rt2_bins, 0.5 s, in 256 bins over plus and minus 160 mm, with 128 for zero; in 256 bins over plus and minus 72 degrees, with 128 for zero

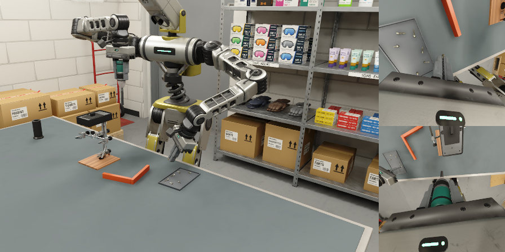R 401 -21 349, 1 -1 -100, 0 -100 1, 34. L 433 238 62, 5 -45 -89, -54 -77 35, 2. Base. Camera 1419 835 595, -83 -44 -33, -48 88 2

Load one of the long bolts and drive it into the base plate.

0 117 203 104 128 128 128 255 107 75 158 89 84 99 255 128 128 128
